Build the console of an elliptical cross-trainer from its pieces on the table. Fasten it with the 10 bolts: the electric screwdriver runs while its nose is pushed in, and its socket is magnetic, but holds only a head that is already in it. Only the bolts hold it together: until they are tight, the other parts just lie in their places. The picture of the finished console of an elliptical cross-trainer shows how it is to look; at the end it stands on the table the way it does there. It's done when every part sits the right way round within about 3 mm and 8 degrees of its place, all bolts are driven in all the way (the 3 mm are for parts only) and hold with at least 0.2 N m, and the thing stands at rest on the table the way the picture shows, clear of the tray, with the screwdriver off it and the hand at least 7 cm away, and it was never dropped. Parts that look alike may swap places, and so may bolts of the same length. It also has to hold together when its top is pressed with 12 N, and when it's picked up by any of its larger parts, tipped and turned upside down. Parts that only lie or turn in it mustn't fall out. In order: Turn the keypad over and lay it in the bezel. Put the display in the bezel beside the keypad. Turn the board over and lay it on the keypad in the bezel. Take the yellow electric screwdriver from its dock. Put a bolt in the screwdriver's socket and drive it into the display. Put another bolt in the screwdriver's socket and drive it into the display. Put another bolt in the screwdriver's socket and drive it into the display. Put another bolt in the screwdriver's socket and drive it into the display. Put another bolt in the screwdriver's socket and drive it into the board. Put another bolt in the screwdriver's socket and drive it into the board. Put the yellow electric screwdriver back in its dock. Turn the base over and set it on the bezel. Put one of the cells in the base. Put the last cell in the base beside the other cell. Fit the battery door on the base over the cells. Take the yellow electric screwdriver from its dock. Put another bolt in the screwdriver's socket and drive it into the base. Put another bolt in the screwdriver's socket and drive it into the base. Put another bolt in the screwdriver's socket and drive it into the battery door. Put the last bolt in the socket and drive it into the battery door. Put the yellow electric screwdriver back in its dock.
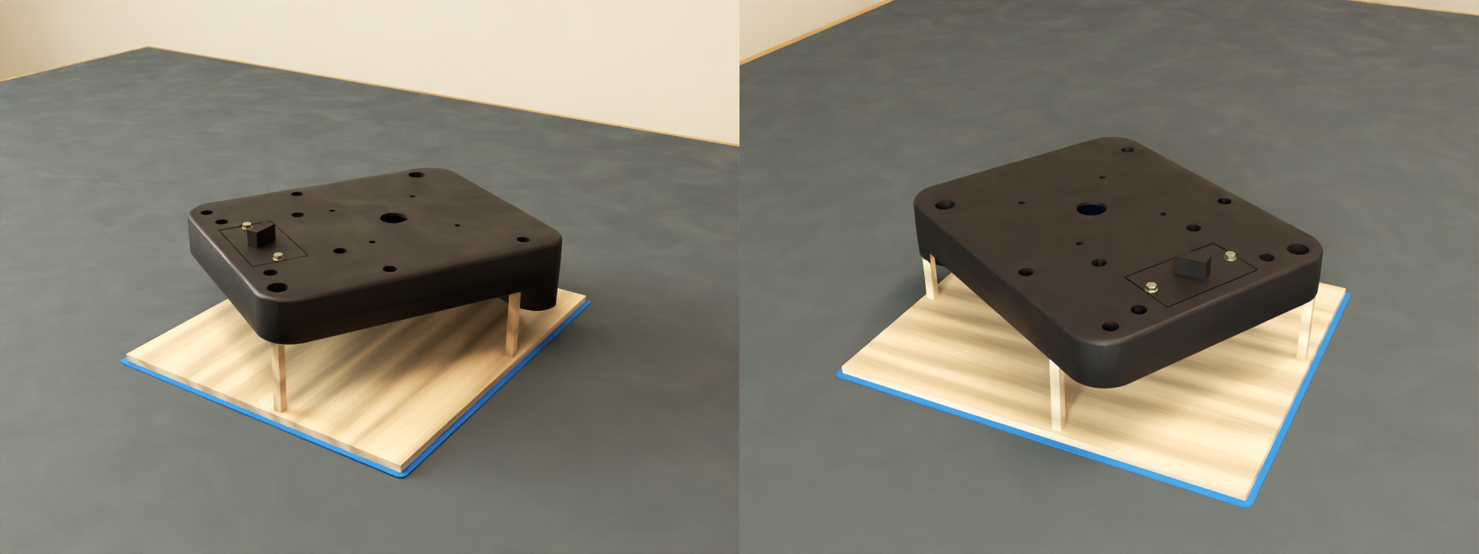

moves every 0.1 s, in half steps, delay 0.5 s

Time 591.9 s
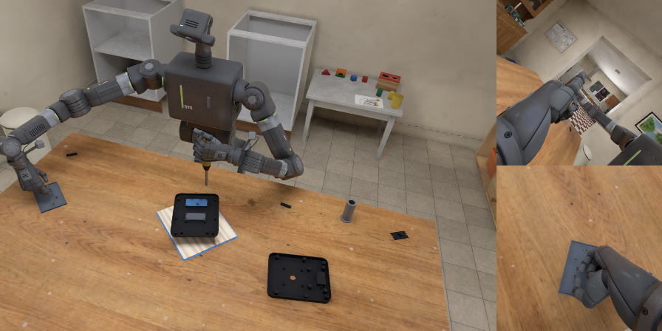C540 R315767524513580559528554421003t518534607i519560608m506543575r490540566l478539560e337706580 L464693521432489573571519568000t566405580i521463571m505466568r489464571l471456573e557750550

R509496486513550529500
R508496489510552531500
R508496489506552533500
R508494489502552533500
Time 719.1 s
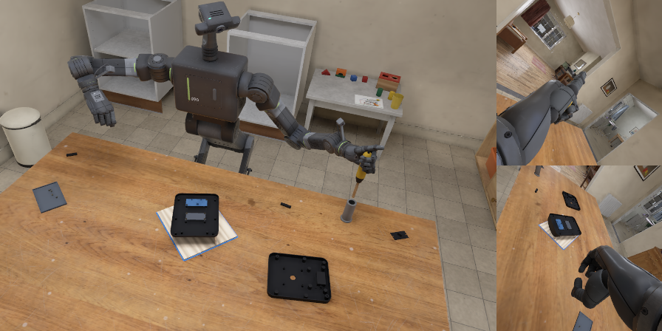C540 R378707548500600500569500428004t517534606i518561608m506544574r490540566l478539559e332690627 L613699494483490402403519514000t566405580i522464569m505468566r489465570l471457573e569751604

hold
hold
L496496500502500501500
hold
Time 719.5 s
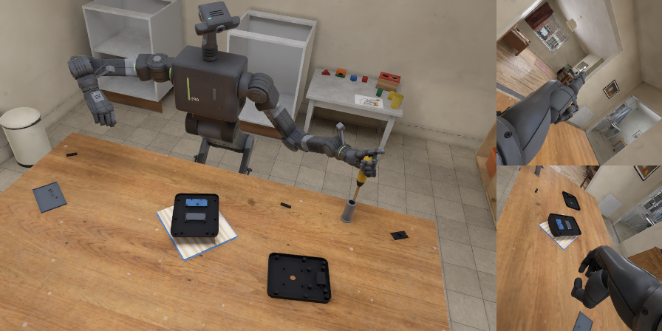C540 R378707548500600500569500428004t517534606i518561608m506544574r490540566l478539559e332690627 L613702494485489402403519513000t566405580i522464569m505468566r489465570l471457573e568752604

hold
hold
hold
hold
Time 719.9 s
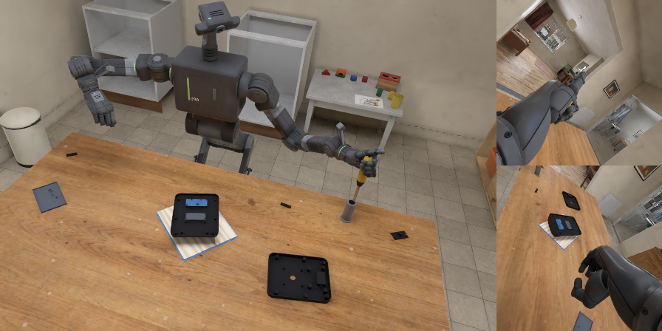C540 R378707548500600500569500428004t517534606i518561608m506544574r490540566l478539559e332690627 L613702494485490402403519513000t566405580i522464569m505468566r489465570l471457573e568752604

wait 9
L499502497503500499500
L499516494504500500500
L500532493
L498548496503500502500
L498556499
L499562502
L499558502
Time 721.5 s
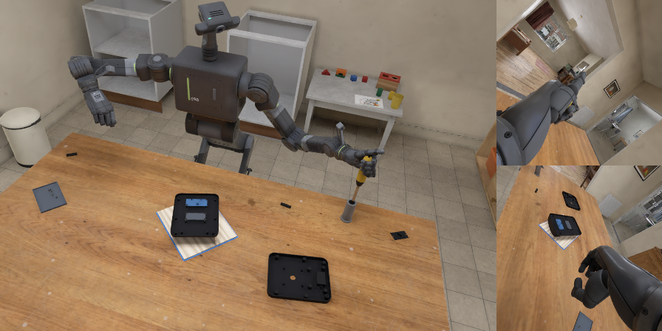C540 R378707548500600500569500428004t517534606i518561608m506544574r490540566l478539559e332690627 L613703494485491402403518513000t566405580i522464569m505468566r489465570l471457573e568752605

L499554502
L496544500
L497534498
L499522497
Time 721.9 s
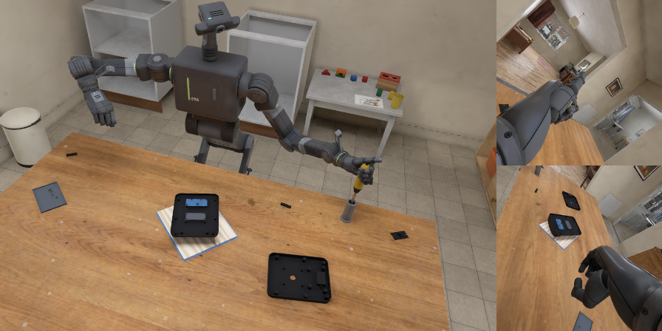C540 R378707548500600500569500428004t517534606i518561608m506544574r490540566l478539559e332690627 L613713494485491402402517514000t566405580i522464569m505468566r489465570l471457573e564755606

L499510497m500498495
hold
hold
hold
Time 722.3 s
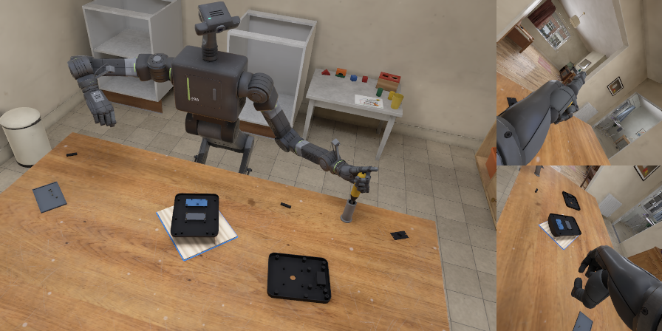C540 R378707548500600500569500428004t517534606i518561608m506544574r490540566l478539559e332690627 L613723494485491402402517514000t566405580i522464569m505468566r489465570l471457573e560757608

hold
hold
hold
hold
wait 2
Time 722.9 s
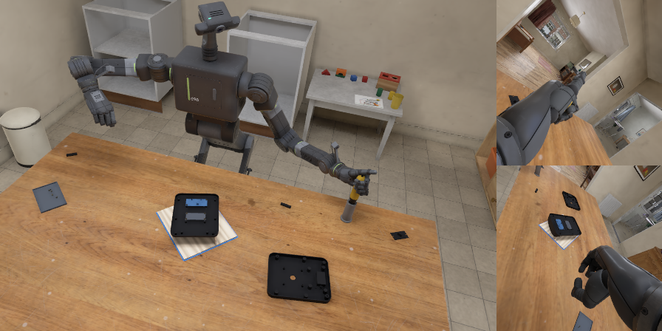C540 R378707548500600500569500428004t517534606i518561608m506544574r490540566l478539559e332690627 L613725494485491402402517514000t566405580i522464569m505468566r489465570l471457573e560757608

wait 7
L498498499
L499502497
L501506498
L502508497
L501508498
L499508497
L498510499
L499510497
L499510497
hold
